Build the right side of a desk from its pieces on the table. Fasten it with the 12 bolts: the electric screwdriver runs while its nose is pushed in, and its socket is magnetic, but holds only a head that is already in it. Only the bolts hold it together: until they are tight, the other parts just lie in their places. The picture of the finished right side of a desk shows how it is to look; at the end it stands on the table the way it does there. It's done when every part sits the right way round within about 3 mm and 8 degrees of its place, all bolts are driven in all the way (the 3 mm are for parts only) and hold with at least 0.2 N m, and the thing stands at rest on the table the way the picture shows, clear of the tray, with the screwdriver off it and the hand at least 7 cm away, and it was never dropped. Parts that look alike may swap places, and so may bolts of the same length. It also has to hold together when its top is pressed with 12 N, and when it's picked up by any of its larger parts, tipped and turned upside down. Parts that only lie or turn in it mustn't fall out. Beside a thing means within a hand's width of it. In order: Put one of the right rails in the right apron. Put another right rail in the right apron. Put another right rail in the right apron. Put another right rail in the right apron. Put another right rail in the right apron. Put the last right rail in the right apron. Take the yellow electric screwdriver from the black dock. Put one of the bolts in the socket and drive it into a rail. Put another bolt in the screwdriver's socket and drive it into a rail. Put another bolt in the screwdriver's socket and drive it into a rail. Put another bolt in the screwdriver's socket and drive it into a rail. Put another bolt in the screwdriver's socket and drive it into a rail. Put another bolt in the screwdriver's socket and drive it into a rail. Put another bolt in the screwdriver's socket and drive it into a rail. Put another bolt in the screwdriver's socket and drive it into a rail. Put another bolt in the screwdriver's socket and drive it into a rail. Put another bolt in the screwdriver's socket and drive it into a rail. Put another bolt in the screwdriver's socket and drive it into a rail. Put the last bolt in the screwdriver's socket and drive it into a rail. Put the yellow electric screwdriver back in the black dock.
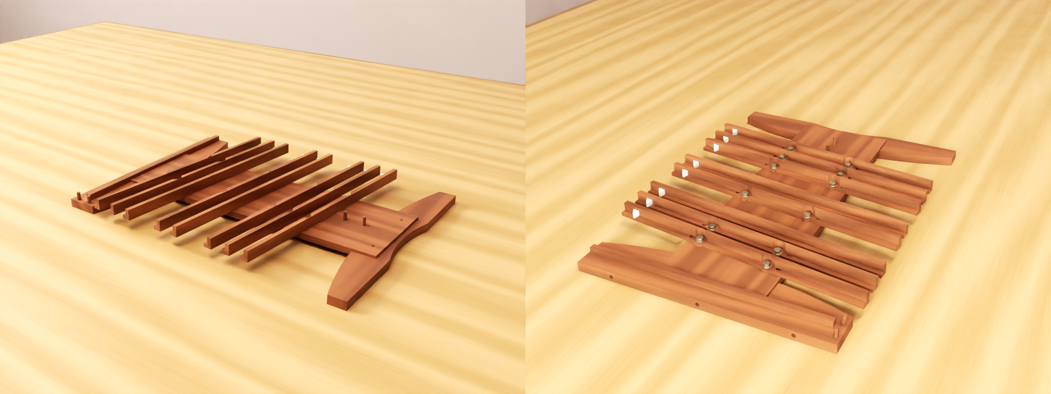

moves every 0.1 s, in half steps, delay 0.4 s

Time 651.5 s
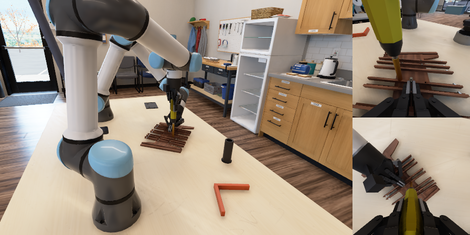C522 R500585495501600499552498414029 L496620504475555420404500530002

hold
hold
R497508501
hold
hold
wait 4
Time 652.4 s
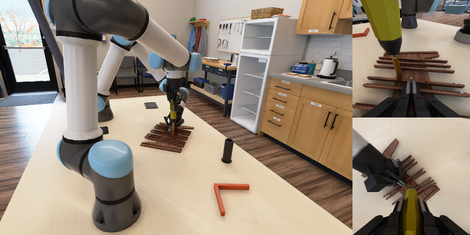C522 R500585495501600499552498414029 L496621504475554420405501530002

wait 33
R501502498
R502490496
R502476495
R502466496
R501448507
R500432520
R498422540 L499494502
R496424559 L499478508
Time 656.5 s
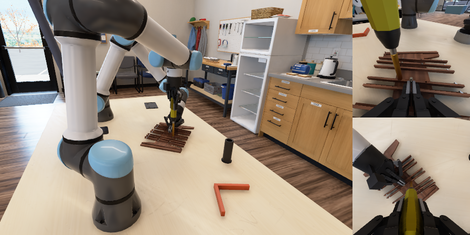C522 R500582495501600500552499414029 L496621504475554420405501530002

R495434576 L500472530497498501500
R493446586 L501484562495500502500
R489460595 L502494584490500502500
R489470600 L502496595489500504500
R491480601 L501496601489502504500
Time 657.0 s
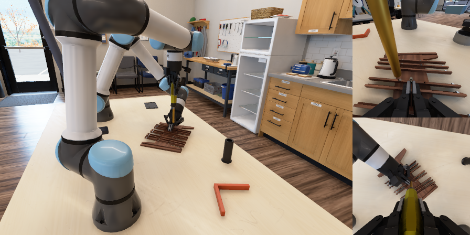C522 R500564505501600500552499414029 L496618505476554420404501530002

R491492599 L502498606489502504500
R493506591 L501498601489502504500
R494522583 L499498591491502505500
R497530566 L497498575491502505500
R497530551 L499500563492502503500
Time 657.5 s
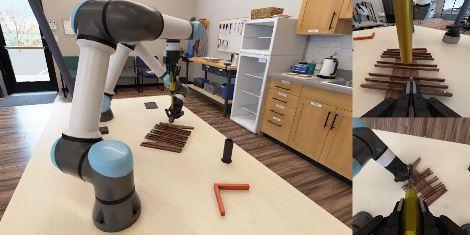C522 R497555531501600499551499414029 L496616529475547415404501529002

R498524534 L501502548495502502500
R500516524 L502502531
R502508514 L501502518
R500502504 L501500507499500502500
hold
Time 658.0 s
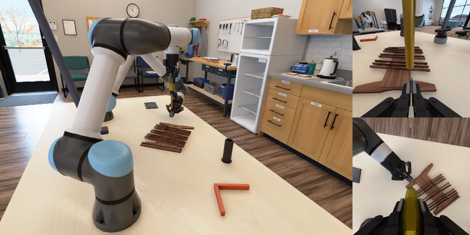C522 R496561550501600499552499414029 L496615551474539412404501529002

hold
hold
hold
hold
hold
hold
